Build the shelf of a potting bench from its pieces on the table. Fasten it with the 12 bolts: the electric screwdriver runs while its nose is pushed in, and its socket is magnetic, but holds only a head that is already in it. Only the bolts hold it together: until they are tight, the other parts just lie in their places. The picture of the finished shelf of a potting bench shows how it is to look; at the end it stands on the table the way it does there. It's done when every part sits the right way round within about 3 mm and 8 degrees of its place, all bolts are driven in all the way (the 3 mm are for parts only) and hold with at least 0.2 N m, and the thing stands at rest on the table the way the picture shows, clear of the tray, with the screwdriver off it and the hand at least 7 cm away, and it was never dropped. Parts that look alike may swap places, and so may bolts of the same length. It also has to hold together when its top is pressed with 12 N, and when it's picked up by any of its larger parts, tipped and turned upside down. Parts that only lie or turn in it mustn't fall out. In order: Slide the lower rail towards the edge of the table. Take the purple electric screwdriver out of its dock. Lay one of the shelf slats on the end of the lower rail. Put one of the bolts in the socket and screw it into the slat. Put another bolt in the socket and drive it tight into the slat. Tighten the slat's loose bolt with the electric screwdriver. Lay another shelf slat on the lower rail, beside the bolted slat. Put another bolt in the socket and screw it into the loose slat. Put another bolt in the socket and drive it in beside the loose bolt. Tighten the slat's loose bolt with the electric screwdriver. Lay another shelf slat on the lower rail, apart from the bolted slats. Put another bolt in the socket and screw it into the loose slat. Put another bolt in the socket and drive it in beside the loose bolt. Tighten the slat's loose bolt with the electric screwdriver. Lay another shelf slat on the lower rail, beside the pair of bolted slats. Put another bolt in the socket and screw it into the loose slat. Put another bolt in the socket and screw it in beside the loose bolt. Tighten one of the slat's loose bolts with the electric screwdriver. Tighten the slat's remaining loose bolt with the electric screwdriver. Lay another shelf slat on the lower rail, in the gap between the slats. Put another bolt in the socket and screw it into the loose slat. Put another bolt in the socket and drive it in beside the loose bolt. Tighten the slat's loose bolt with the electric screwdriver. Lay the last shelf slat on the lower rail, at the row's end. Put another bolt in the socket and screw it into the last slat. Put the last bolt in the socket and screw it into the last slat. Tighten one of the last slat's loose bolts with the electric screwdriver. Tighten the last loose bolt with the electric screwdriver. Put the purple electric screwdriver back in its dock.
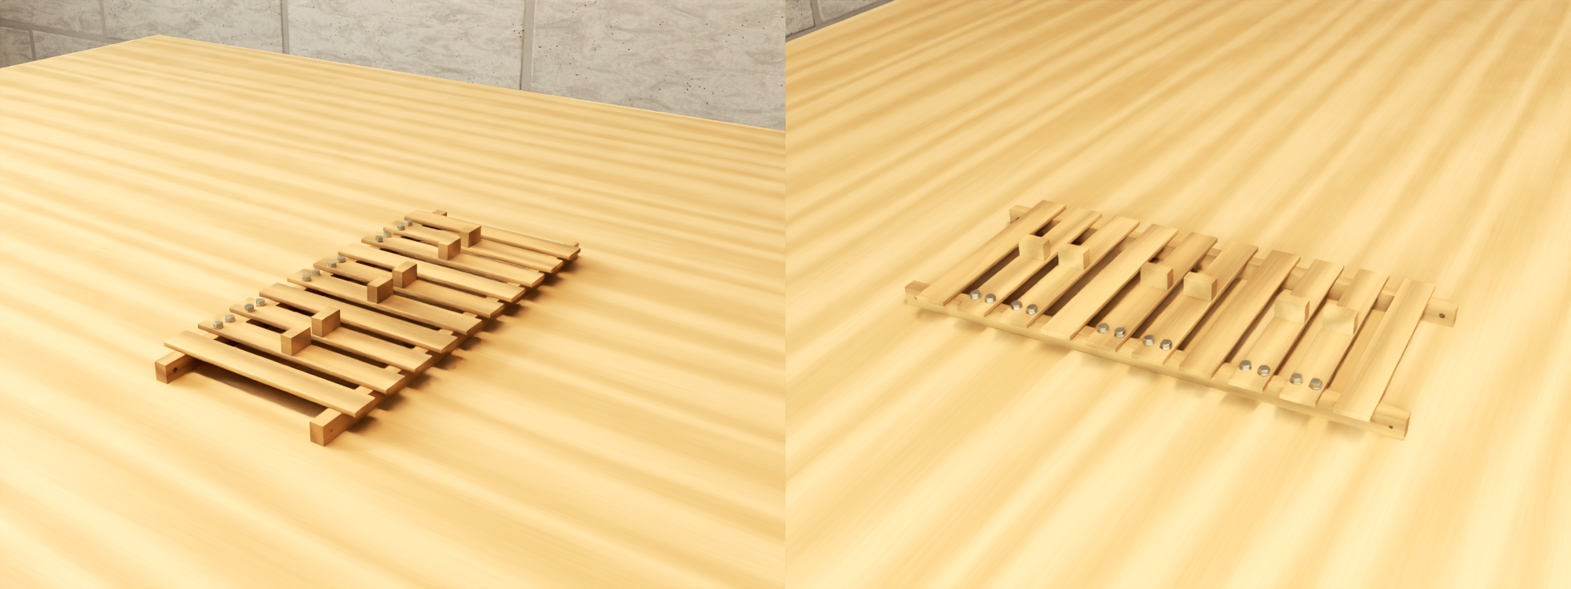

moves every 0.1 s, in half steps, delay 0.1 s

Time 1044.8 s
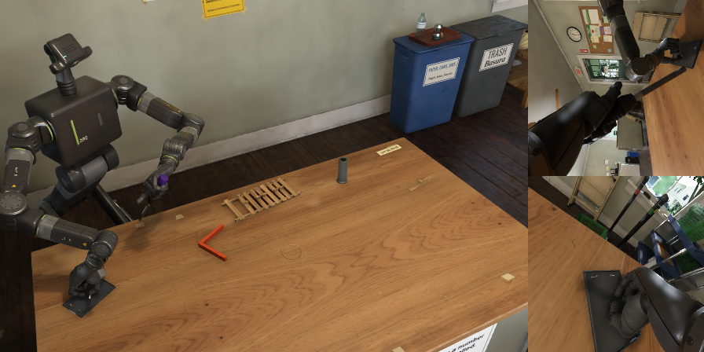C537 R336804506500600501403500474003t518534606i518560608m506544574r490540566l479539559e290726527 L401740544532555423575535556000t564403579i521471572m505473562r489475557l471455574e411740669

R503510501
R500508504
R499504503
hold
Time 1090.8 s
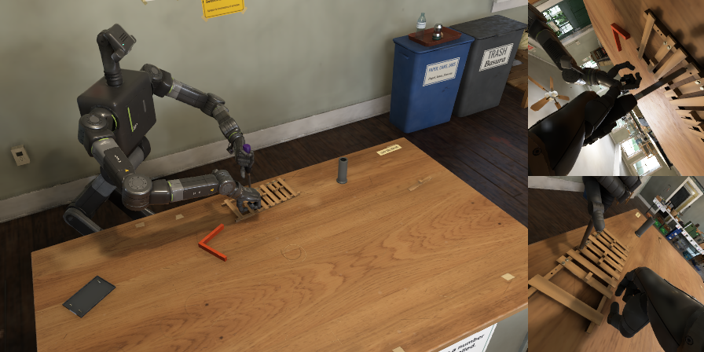C537 R470796597499600501584500554004t517533606i518560608m506543574r490540566l478539559e381731552 L481764630588526460543493590000t564403579i521471572m505473562r489475557l471455574e425755744

L501500497
L503498498
L503498501
L502498503
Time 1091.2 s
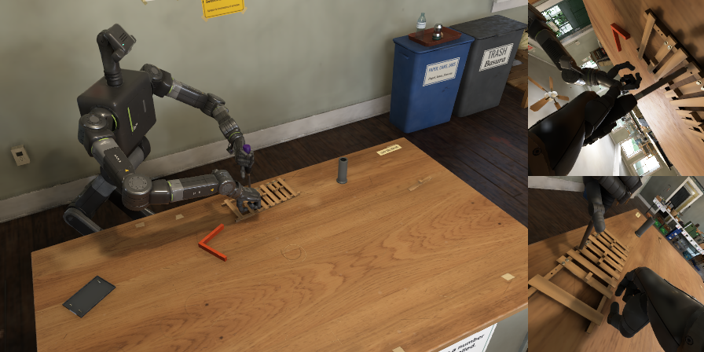C537 R470796597499600501584500554004t517533606i518560608m506543574r490540566l478539559e381731552 L481765629588526460543493590000t564404579i521471572m505473562r489475557l471455574e425755743

L501498506
L499498505
L494498506
L492498502
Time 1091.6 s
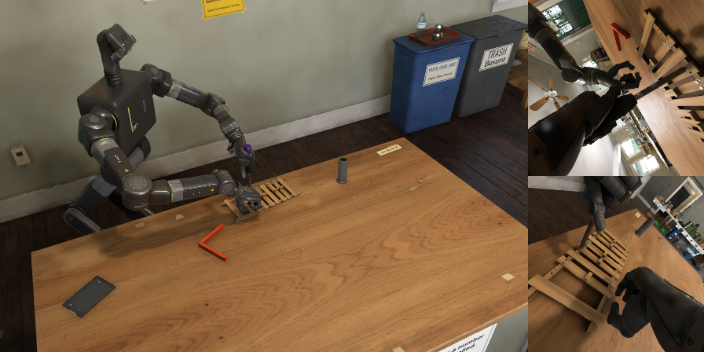C537 R470796597499600501584500554004t517533606i518560608m506543574r490540566l478539559e381731552 L481765630588526460543493590000t564403579i521471572m505473562r489475557l471455574e425755744

L496498500
L499498498
L502500499
L503502501e504494500
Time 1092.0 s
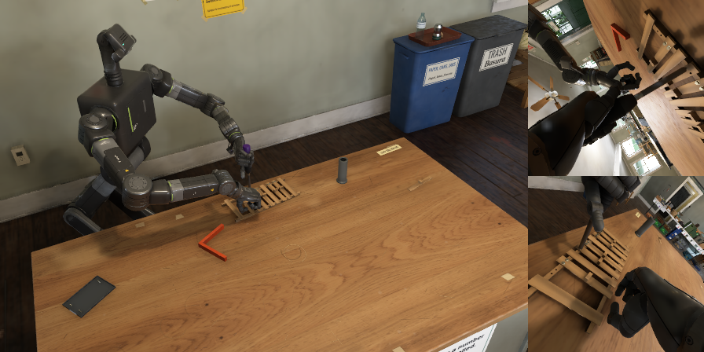C537 R470796597499600501584500554004t517533606i518560608m506543574r490540566l478539559e381731552 L481765630588526460543493590000t564403579i521471572m505473562r489475557l471455574e425756744

L503506501
L503508501
L501508502
hold
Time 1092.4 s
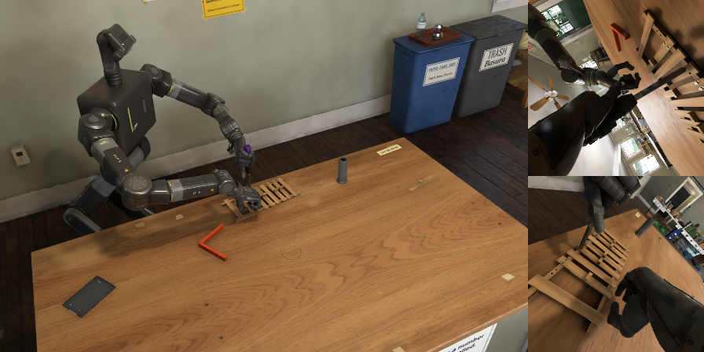C537 R470796597499600501584500554004t517533606i518560608m506543574r490540566l478539559e381731552 L481765630588527460543493590000t564403579i521471572m505473562r489475557l471455574e425755743

L499506503
hold
hold
hold
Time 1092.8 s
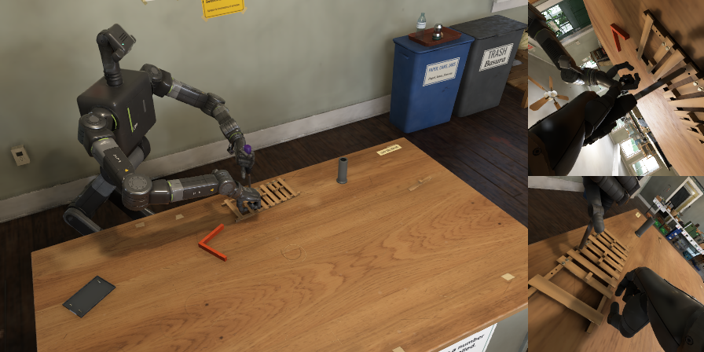C537 R470796597499600501584500554004t517533606i518560608m506543574r490540566l478539559e382731552 L481766630587527460544493590000t564403579i521471572m505473562r489475557l471455574e425755743

hold
hold
hold
hold
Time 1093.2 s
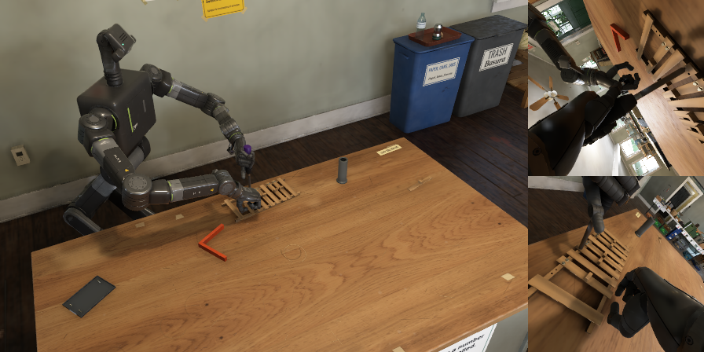C537 R470796597499600501584500554004t517533606i518560608m506543574r490540566l478539559e382731552 L481766630587527460544493590000t564403579i521471572m505473562r489475557l471455574e425755743

L498500501
L498498501
L498496501
hold
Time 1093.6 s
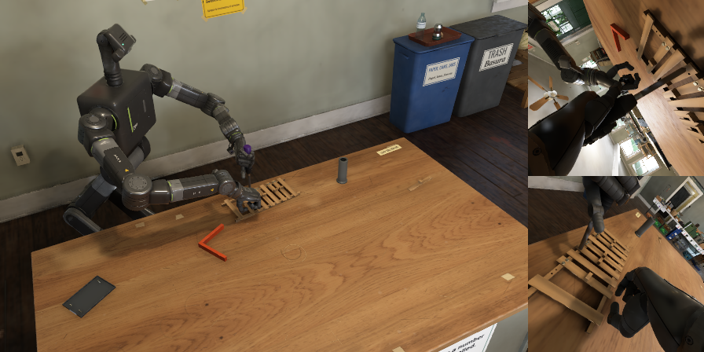C537 R470796597499600501584500554004t517533606i518560608m506543574r490540566l478539559e382731552 L481765630587527460543493590000t564403579i521471572m505473562r489475557l471455574e425755743

L497498502
hold
hold
hold
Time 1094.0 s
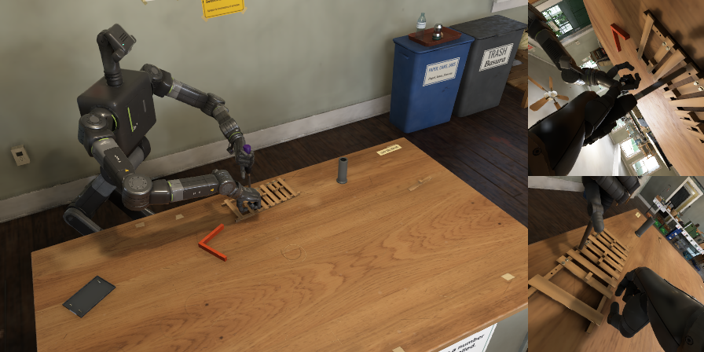C537 R470796597499600501584500554004t517533606i518560608m506543574r490540566l478539559e382731552 L481765630588526460543493590000t564403579i521471572m505473562r489475557l471455574e425755744

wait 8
L500498500500500500500
L504500500500500504500
L513500499500500512500
L522504499499500519500e528464496
L531510498501500525500
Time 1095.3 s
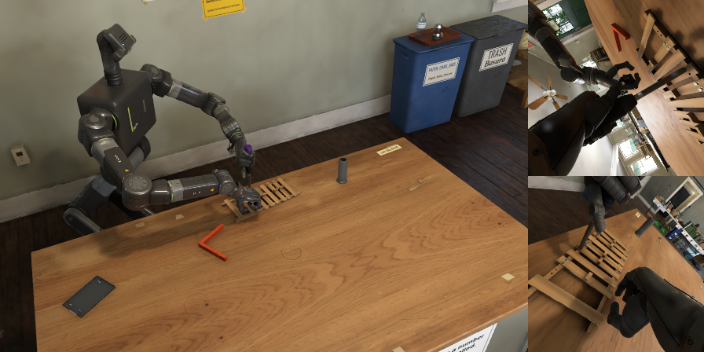C537 R470796597499600501584500554004t517533606i518560608m506543574r490540566l478539559e382731552 L482766630587530460544494590000t564403579i521471572m505473562r489475557l471455574e426754743

L538512498502500531500
L544516500502500536500
L544520500501500537500e537436481
L539522500501500534500
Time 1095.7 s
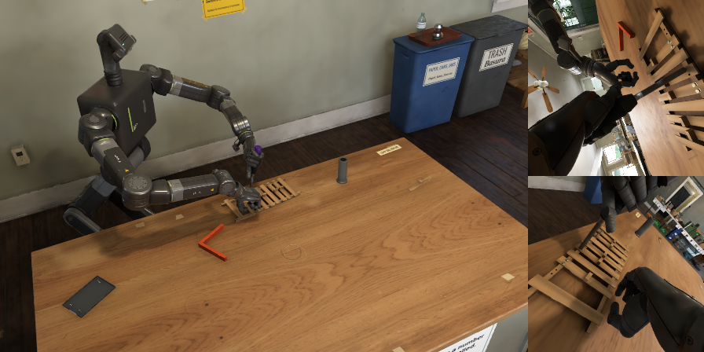C537 R470796597499600501584500554004t517533606i518560608m506543574r490540566l478539559e382732552 L489769629579547460544502590000t564404579i521471572m505473562r489475557l471455574e434743741

L534522499500500532500
L529520497501500530500
L521516500500500523500
L512508500499500514500
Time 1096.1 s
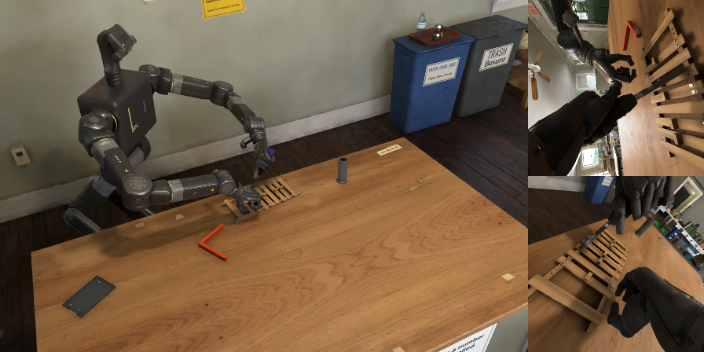C537 R470796597499600501584500554004t517533606i518560608m506543574r490540566l478539559e381732552 L496774629566564461542511590000t564403579i521471572m505473562r489475557l471455574e438737736

L505496501500500507500
L498480501
L497464499
L497458502
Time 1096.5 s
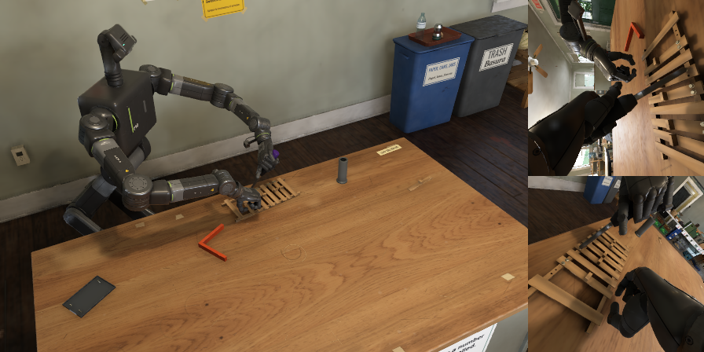C537 R470796597499600501584500554004t517533606i518560608m506543574r490540566l478539559e381732551 L498775629561569461542514590000t564404579i521471572m505473562r489475557l471455574e438737733

L498460501
L499466503
L498478501
hold
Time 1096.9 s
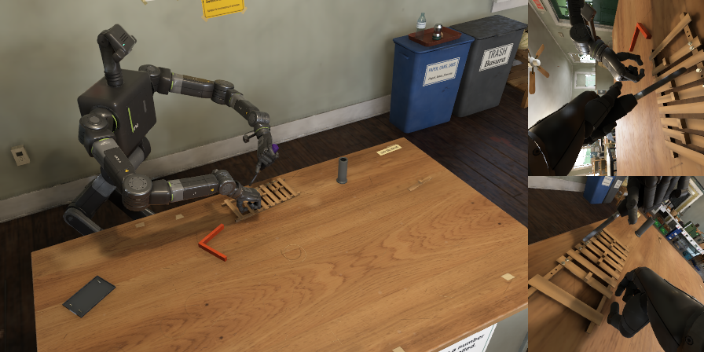C537 R470796597499600501584500554004t517533606i518560608m506543574r490540566l478539559e381732551 L498768629562568461542514590000t564404579i521471572m505473562r489475557l471455574e439734734

hold
hold
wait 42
B496495492
B488487477
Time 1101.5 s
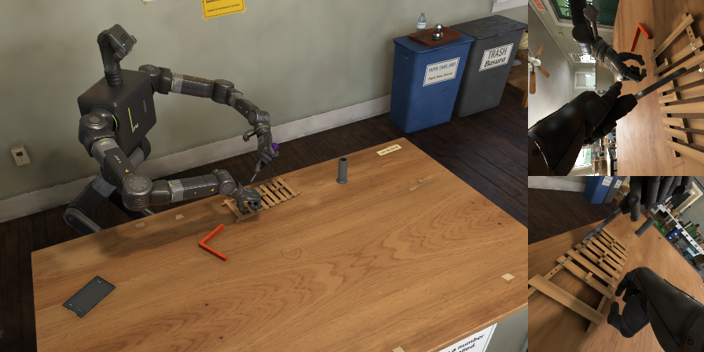C537 R470796597499600501584500554004t517533606i518560608m506543574r490540566l478539559e381732551 L498767629562568461542514590000t564404579i521471572m505473562r489475557l471455574e439733734

B478477459
B470469445
B464464436
B461462432
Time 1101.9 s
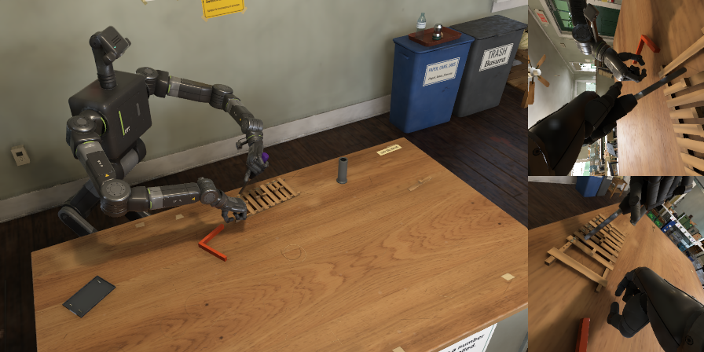C537 R452796579499600500589501545004t517533606i518560608m506543574r490540566l478539559e359731542 L484767608557568454551515585000t564404579i521471572m505473562r489475557l471455574e436733718

B462463434
B467467440
B473473451
B482482467
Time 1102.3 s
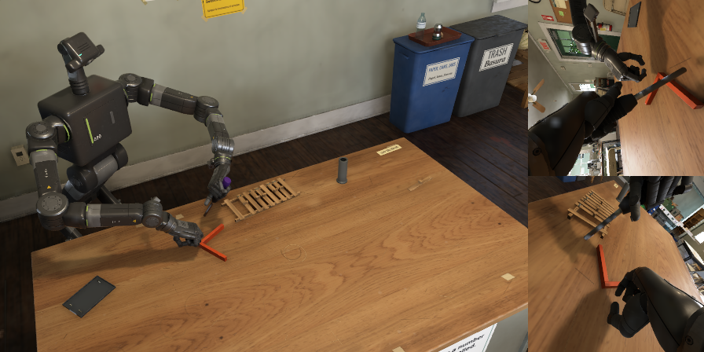C537 R412796549500600501596500527004t517533606i518560608m506543574r490540566l478539559e315732531 L448767571548568445566514574000t564404579i521471572m505473562r489475557l471455574e424733690

B492491484
hold
hold
hold
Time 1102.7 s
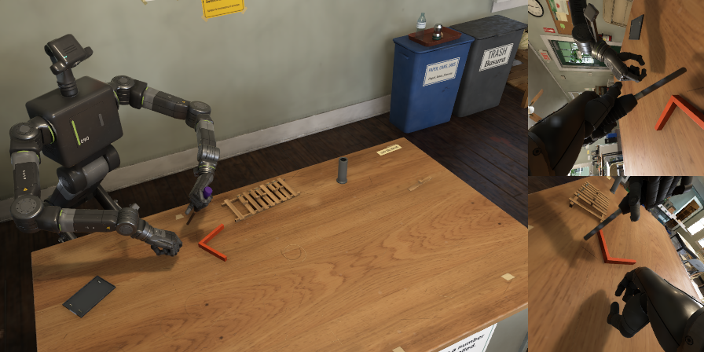C537 R400796542500600501598500522004t517533606i518560608m506543574r490540566l478539559e302732530 L437767562544568442570514570000t564404579i521471572m505473562r489475557l471455574e419733681

hold
hold
hold
hold
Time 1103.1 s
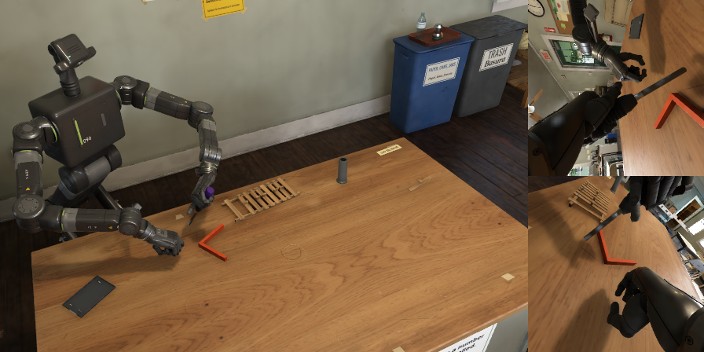C537 R400796542500600501598500522004t517533606i518560608m506543574r490540566l478539559e302732530 L438767562544568442570514570000t564404579i521471572m505473562r489475557l471455574e420733681

hold
hold
hold
hold
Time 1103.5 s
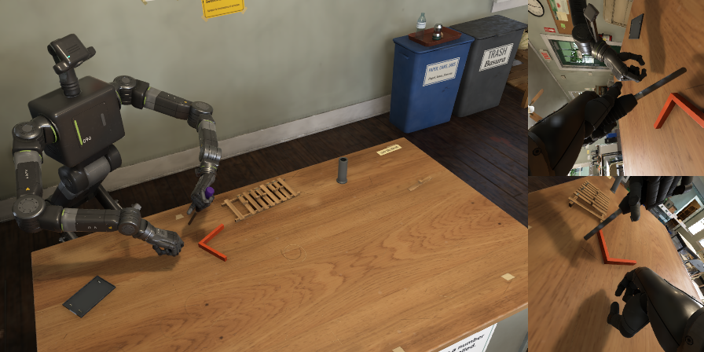C537 R400796542500600501598500522004t517533606i518560608m506543574r490540566l478539559e302732530 L438767562544568442570514570000t564404579i521471572m505473562r489475557l471455574e419733681

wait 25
R497498502t500502500i500498500
R486498499500504500500t500503499i500498499 L489488497498500501500
R469498495500508500500t501507497i501494497m500500497r500500498l501500498 L479480491497502502500
R441500490500514500500t502511494i502490494r500500497 L461464481492504502500
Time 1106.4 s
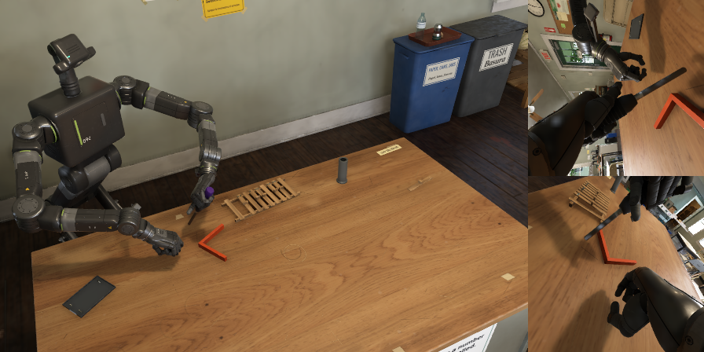C537 R400796542500600501598500521002t517535606i518559607m506543574r490540566l478539559e301732529 L437767561544568442570515570000t564404579i521471572m505473562r489475557l471455574e420733681

R418502485500518500500t502514492i503487493m500500497r500500497l501500497 L445452474489506504500
R404504482500522500500t501511494i502490495m500500497r500500497 L434442469487506505500
R406504481500524500500t501510495i502491496m500500497r500500497l500500498 L429440469487506505500
R405504479500524500500t501511494i502490495m500500497r500500497l500500498 L429436469485506506500
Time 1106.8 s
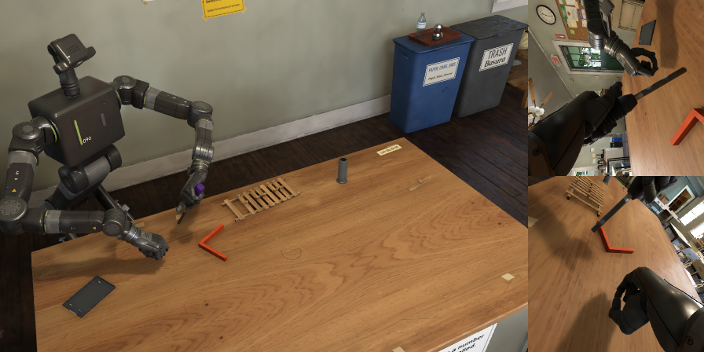C537 R385797539500600501600500510000t518542603i519553604m506543570r490540562l479540556e287730526 L428759556540565436572521566000t564404579i521471572m505473562r489475557l471455574e420732679

R405504479500524500500t501512493i502489494m500500497r500500497l500500498 L432436470485506506500
R402504478500524500500t502513493i503488494m500500497r500501497l500501498 L431438468485506506500
R403504480500524500500t502513492m500500497l500501498 L431442468487506505500
R400504479500524500500t502514492i503487493m500500497r500501498l500501498 L444454475489506504500
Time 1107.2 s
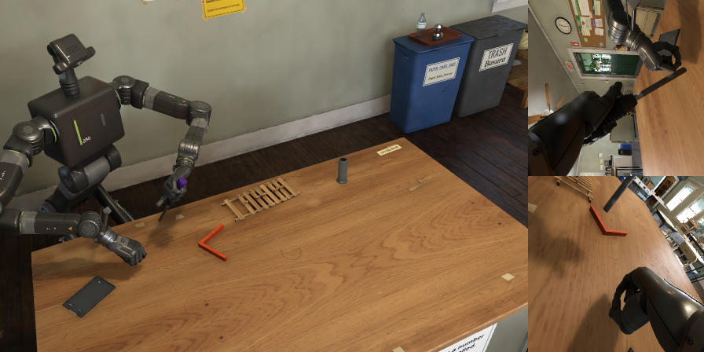C537 R367798534500600501600500493000t518542605i519553605m506543566r490540559l479540554e268728526 L414747549535560428574530561000t564404579i521471572m505473562r489475557l471455574e419729675

R399504478500524500500t502514491i503487492m500501498r500501498l500501498 L461466485493504504500
R402502478500522500500t502515491i503487492m500501498 L479480496
R407502483501522502500t502515490i503486491m500501499r500501499l500501499 L491488501498500501500
R426504488501518502500m500501499r499502499
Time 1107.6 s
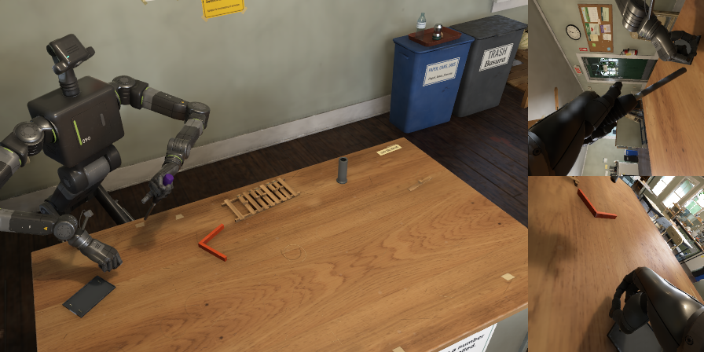C537 R347799530501600500597499477000t518542605i519552606m506544563r490541557l478541551e250723529 L405740545532556424575535557000t564404579i521471572m505473562r489475557l471455574e419728671

R446504490501512502500
R472502495500506500500t502516490
hold
hold
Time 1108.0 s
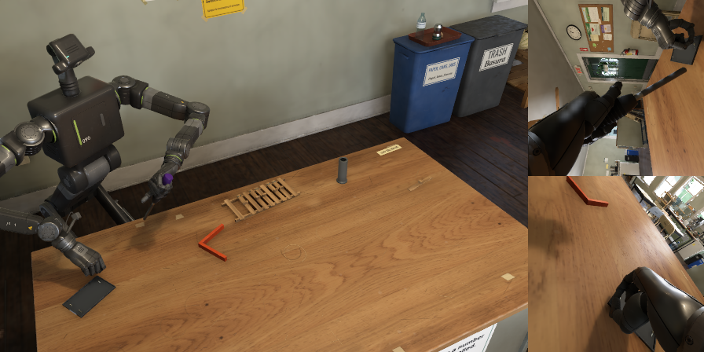C537 R335800527501600501595500468000t518542606i519552607m506545563r490543556l478542551e242718531 L405740545532556424574535557000t564404579i521471572m505473562r489475557l471455574e418728671

Rt502516489
R499498503
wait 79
R502490499498500501500t502514490i503487491m500500501r500500501
R503478494498498501500t501505495i501495496m500498503r500499502l500500502
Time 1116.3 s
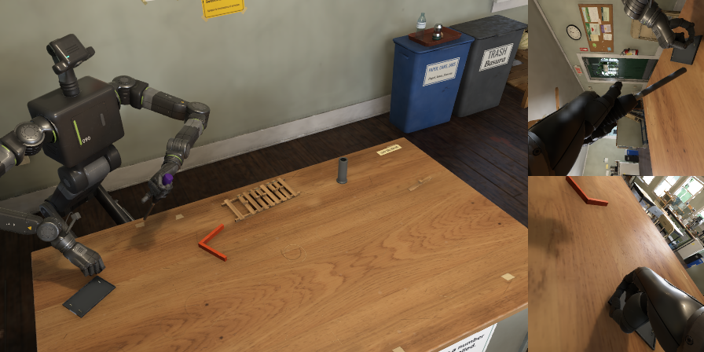C537 R335800527500600501595500467000t518542606i519552607m506545563r490543556l478542551e242718531 L405740545532556424574535557000t564404579i521471572m505473562r489475557l471455574e418728671

R509460476493490500500t500495499i500505500m500498509r500498505l501497505
R514448453488482500500t500492501i499508501m500499506r500498509l501497507
R519444433484474500500m500500504
R522450422482470501500m500500502l500500504
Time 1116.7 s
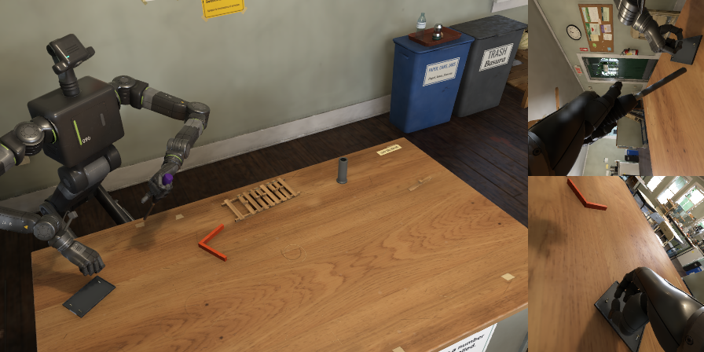C537 R337793520500600495597499475000t518537606i519558607m506543570r490541563l479539557e241716531 L405740545532556424574535557000t564404579i521471572m505473562r489475557l471455574e418728671

R525466416479468500500m500500502l500500502
R528484412479466500500m500500502
R527506411479466500500m500500502e544512484
R525524412478466501500m500500502
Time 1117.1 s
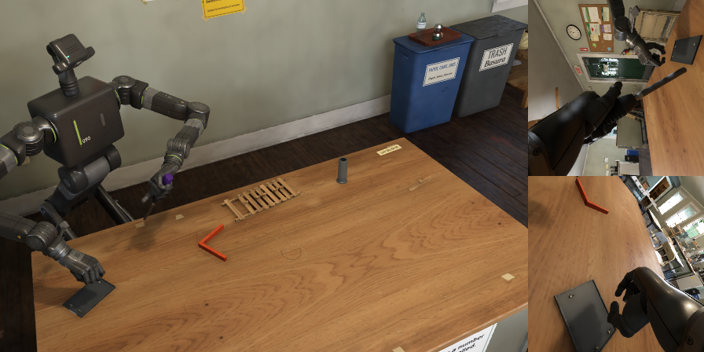C537 R343788503502599483600497497002t518534607i518560608m506543572r490541566l479539560e245717530 L405740545532556424574535557000t564404579i521471572m505473562r489475557l471455574e418728671

R522538415478468501500m500500502
R520552423479470500500m500501502
R515550438484476500500
R510540457488482500500
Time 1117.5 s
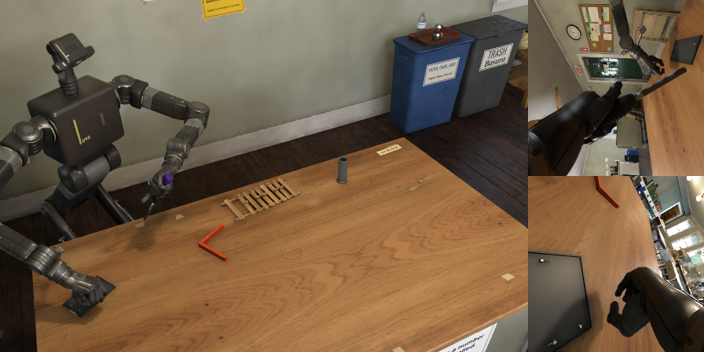C537 R347796485506596471598499518003t518534607i518560608m506543574r490541566l479539560e256722527 L405740545532556424574535557000t564404579i521471572m505473562r489475557l471455574e418728671

R507522475493490500500
R504508491495494499500
hold
hold
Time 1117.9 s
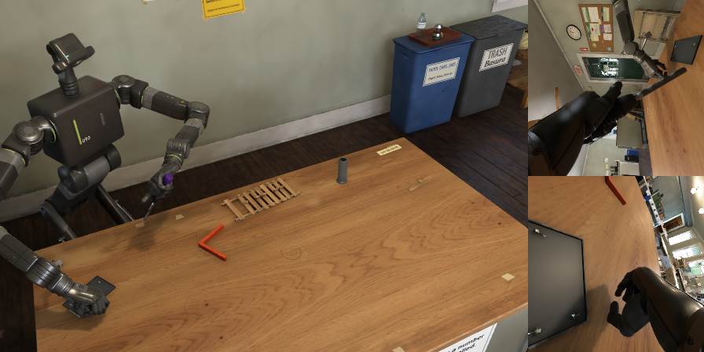C537 R349801480509594468597499525003t518534607i518560608m506544575r490541566l479539560e261727527 L405740545532556424574535557000t564404579i521471572m505473562r489475557l471455574e418728671

hold
hold
hold
hold
hold
hold
hold
R499496503
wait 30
R499490503i500499500
R502480503501502502500
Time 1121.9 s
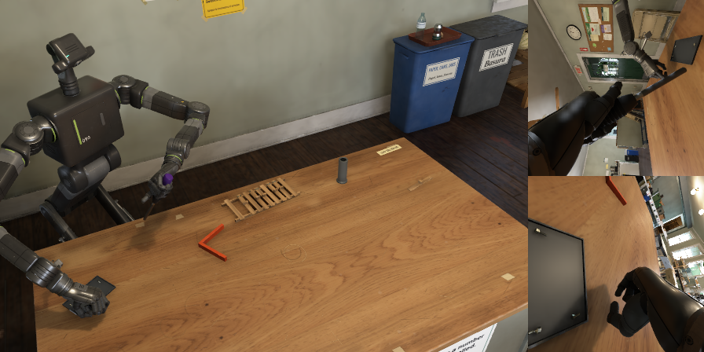C537 R349800480509594468597499525003t518534607i518560608m506544575r490541566l479539560e261727527 L405740545532556424574535557000t564404579i521471572m505473562r489475557l471455574e418728671

R496476505505506501500t499504499i500495500
R479486508514514501500
R464498509524520502500i501495500
R457504509527524503500t500502500i501495500
